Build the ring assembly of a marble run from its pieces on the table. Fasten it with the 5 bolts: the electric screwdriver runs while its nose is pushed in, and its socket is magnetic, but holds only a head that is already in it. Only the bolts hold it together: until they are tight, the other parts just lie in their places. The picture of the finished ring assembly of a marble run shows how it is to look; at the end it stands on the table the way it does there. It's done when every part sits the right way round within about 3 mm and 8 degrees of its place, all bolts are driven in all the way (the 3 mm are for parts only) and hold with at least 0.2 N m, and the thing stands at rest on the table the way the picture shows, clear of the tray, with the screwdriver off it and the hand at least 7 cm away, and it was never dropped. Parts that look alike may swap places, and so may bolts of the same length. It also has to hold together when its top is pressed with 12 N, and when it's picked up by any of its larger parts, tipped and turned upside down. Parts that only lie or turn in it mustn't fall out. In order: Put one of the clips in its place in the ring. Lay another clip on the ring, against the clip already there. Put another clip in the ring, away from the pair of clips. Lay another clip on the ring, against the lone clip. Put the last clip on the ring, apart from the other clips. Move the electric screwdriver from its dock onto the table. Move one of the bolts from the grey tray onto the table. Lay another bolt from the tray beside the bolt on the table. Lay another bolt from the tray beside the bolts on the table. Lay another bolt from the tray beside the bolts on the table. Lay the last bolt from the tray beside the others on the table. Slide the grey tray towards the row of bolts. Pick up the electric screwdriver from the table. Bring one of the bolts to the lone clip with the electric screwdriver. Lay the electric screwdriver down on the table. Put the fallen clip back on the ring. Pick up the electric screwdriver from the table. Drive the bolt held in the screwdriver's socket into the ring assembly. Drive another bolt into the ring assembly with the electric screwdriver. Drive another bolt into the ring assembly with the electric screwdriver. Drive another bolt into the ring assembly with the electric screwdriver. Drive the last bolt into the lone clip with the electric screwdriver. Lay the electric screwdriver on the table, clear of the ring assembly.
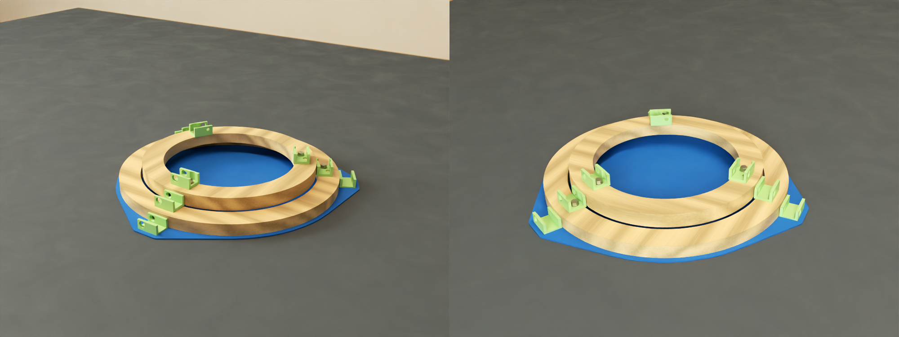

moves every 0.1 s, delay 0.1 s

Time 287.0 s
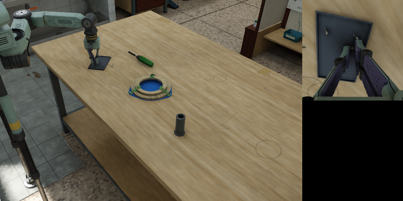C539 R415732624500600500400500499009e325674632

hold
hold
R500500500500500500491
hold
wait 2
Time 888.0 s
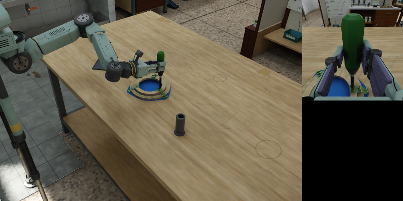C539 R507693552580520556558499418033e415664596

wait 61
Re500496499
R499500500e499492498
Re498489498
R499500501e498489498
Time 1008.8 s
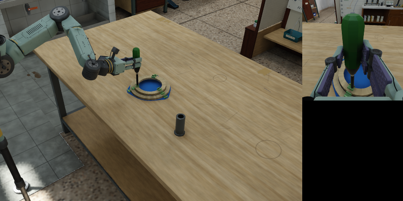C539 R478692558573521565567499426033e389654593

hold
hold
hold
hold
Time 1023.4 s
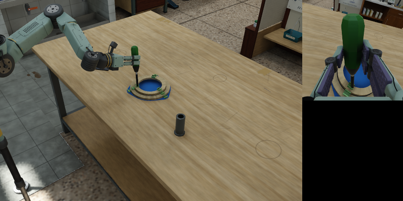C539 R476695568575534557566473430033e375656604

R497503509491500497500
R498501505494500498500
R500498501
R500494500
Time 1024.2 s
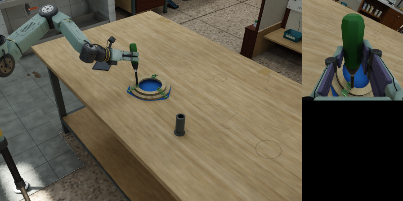C539 R475693572575538554565463434033e370657608

hold
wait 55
R501499499
R504498499499500503500
R509497499499501507500
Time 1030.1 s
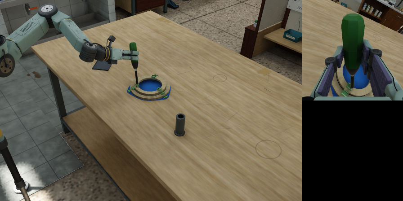C539 R475693572575538554566464434033e371657607

R517495497499501512500
R522494494500502517500
R524493494502503522500
R521493496503505523500
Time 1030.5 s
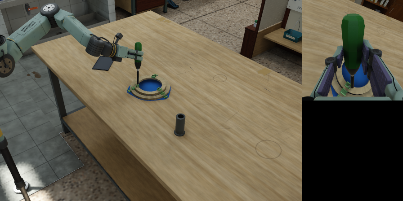C539 R482692571567553552571477433033e378652601

R512497500501507522500
R500503504498510520500
R485509510493512518500
R474514513489512517500
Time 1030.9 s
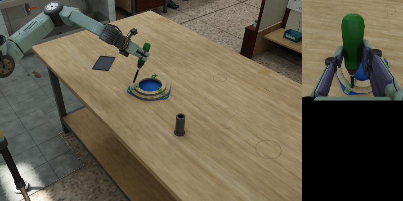C539 R486692571552572545566499425033e380651599

R468520515487512518500
R467524514487513519500
R468525514488513520500
R467525515489513520500
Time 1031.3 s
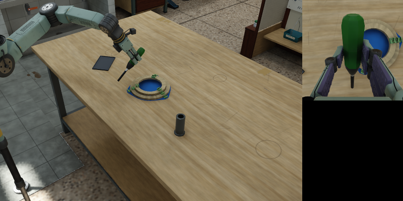C539 R473701577537590522551500414033e371657607

R465527515489513522500
R464529517490513523500
R465531517492513523500
R466531517493513523500
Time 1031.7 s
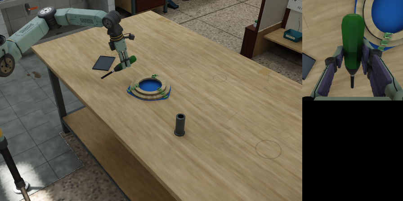C539 R459712583510599504534500406033e368664611

R470529512494512520500
R475528509496510517500
R483525505498506512500
R491519503500503507500
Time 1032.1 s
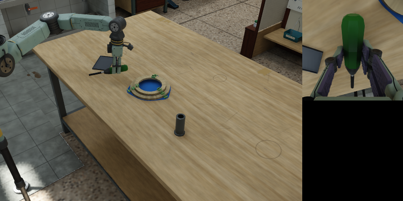C539 R448724588484599497519499402033e370669610

R496513501
R499508500
R500503500
R500500500
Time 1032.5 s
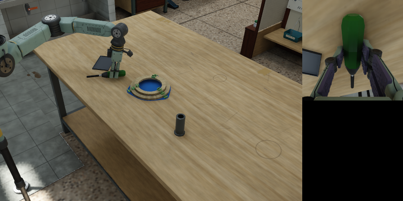C539 R447730588481598497517500402033e370671610

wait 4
R500499499
R500500499
R500502499
R500502500
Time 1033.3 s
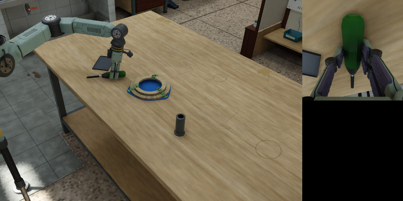C539 R447731588481598497517500402033e370671610

R500502500
R501501500
R501501500
R501501500499500500500
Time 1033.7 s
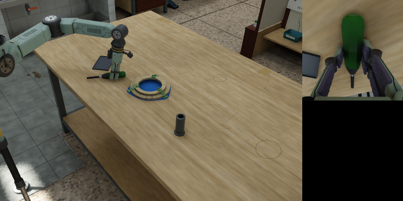C539 R447731588480598497517500402033e370672610

hold
hold
hold
hold
R500502500501500499517
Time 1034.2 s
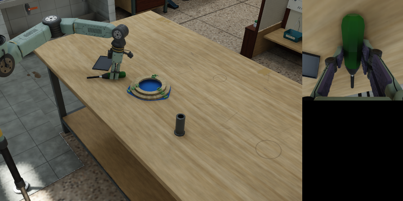C539 R447731588480598496517500402033e371672610

hold
R500501500
hold
hold
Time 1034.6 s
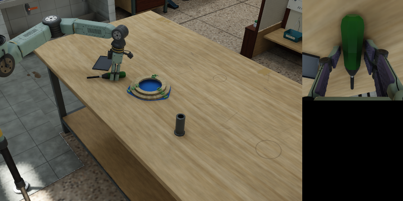C539 R447732588480598497517500401050e370672610

hold
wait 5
R500499500
R500496499
R500491499
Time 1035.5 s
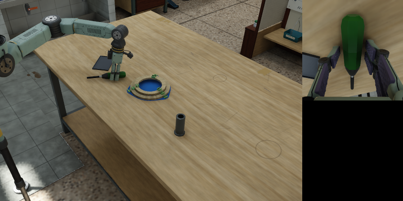C539 R447731588481598497517500402051e370672610

R500484499e500484498
R500476500e499476497
R500469501
R501464501e500476495
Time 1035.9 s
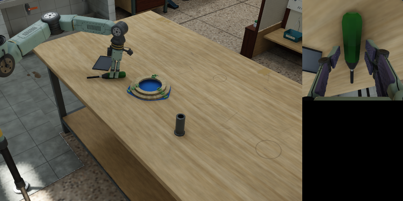C539 R447724588481598497517500401051e370664609

R501459500e500467492
R501455499
R501456499
R500462500
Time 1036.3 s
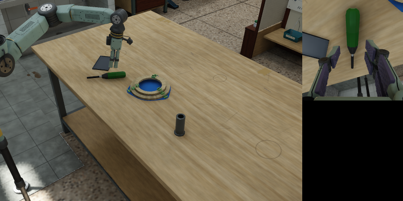C539 R447707588481598497517500401050e370653606

R500472501
R499484500
R500494500
hold
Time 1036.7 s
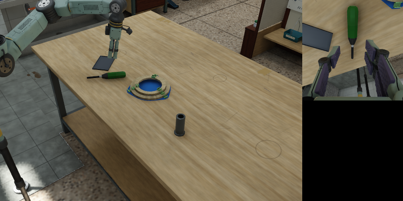C539 R447697588481598497517500402051e370649605

hold
hold
hold
hold
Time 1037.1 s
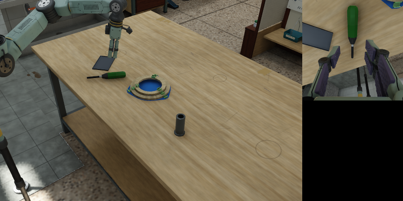C539 R447697588480598497517500402050e370649605

hold
hold
hold
hold
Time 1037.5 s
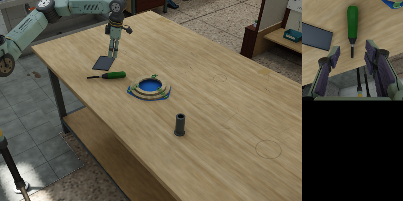C539 R447697588480598497517500402050e370649605

done
